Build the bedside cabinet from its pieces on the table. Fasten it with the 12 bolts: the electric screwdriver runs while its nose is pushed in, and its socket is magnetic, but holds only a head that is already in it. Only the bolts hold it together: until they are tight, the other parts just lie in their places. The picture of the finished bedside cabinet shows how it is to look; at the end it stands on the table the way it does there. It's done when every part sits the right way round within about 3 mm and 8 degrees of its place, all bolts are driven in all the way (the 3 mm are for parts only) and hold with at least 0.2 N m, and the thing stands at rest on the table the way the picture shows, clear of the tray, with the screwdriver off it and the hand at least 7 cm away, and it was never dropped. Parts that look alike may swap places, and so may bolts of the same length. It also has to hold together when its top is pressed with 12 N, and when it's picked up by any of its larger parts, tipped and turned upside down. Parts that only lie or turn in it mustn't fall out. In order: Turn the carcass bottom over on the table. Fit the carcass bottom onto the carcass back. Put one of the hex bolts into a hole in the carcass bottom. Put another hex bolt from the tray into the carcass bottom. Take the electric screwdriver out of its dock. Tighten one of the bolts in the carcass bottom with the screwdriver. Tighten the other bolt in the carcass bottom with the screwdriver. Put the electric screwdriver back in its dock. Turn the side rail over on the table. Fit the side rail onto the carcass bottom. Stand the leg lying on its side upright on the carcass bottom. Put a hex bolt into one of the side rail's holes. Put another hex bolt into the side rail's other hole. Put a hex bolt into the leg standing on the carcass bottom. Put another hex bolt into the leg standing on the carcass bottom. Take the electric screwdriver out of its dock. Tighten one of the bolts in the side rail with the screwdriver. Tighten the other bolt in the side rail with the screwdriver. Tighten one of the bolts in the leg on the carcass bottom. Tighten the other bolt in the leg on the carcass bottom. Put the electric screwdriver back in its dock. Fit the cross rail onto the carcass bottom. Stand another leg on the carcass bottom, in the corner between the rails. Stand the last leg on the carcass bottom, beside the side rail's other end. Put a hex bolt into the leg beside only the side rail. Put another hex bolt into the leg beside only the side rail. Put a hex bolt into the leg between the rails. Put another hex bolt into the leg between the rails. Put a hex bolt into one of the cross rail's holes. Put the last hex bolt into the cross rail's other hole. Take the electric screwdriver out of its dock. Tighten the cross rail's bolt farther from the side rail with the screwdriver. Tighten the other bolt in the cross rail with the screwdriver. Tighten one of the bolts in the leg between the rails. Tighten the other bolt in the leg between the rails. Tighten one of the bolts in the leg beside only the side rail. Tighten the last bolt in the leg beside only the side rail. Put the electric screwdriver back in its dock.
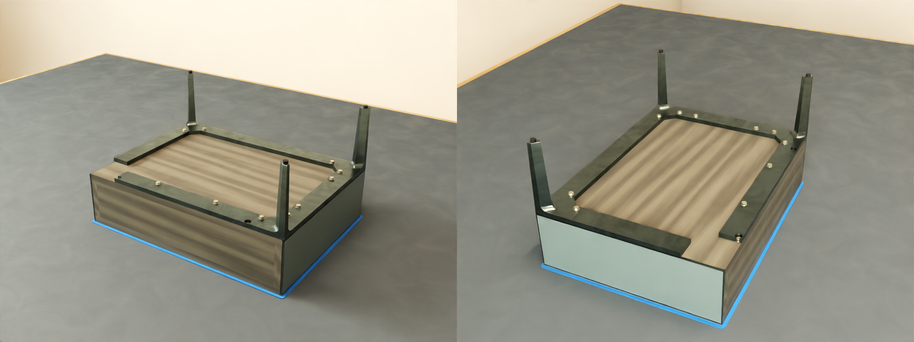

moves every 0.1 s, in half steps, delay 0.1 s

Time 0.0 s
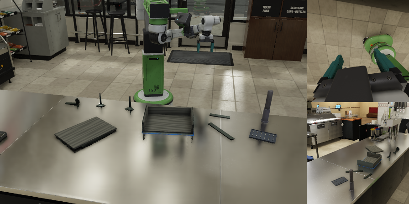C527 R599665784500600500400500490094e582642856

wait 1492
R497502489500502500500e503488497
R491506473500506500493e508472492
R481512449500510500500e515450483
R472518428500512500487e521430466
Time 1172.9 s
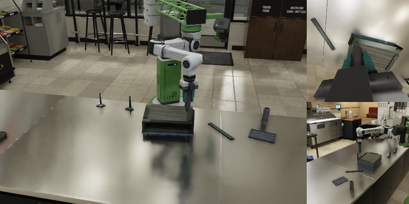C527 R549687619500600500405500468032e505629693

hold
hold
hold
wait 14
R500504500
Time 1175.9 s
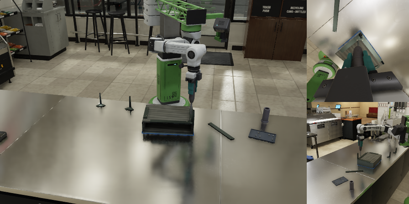C527 R555676624501600500445500416032e505625694

hold
hold
hold
hold
R500498500
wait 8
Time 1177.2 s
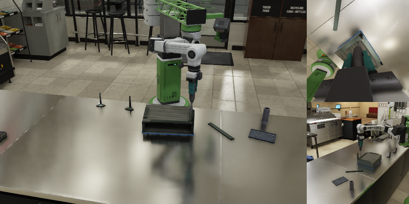C527 R555675624501600500448500415032e505625694

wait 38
R500500500
R499512502e499500502
R499522502
R501524502
R501522504
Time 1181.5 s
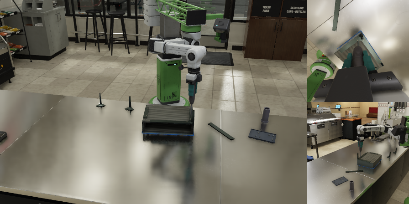C527 R555679624501600499448500415032e505626694

R499518502
R500512500
hold
hold
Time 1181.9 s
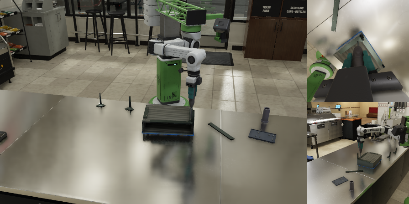C527 R555683624501600500448500415032e504629694

hold
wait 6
R499500502
hold
R499502502
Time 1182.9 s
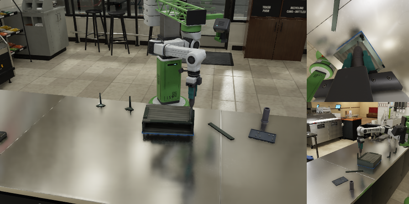C527 R555683625501600500448500415032e504629694

R500502500
R500502500
R500502500
R498504501
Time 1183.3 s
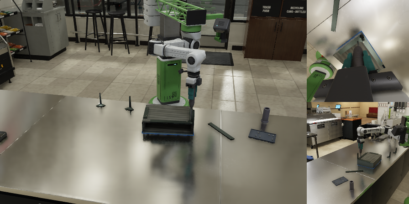C527 R555684625501600500448500415032e504629694

R498504499
R500504500
R499504502
R499506502
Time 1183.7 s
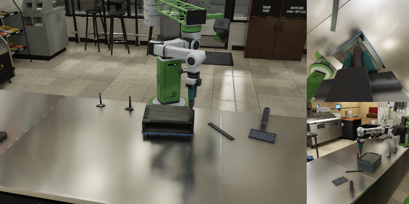C527 R555685624500600500448500415032e504630694

R500508500
R501510498
R501510498
R500512500
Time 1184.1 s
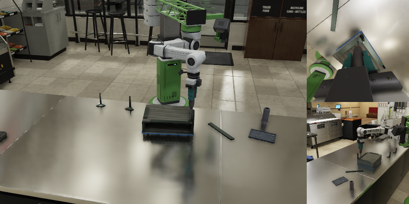C527 R555686624501600500448500415032e504630694

R500514500
R500510500
hold
R500510500
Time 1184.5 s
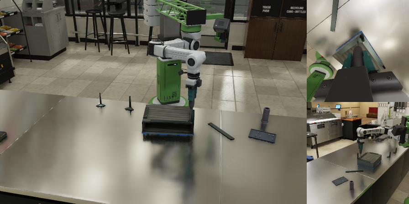C527 R555686624500600500448500415032e504631693

hold
R500512500
hold
hold
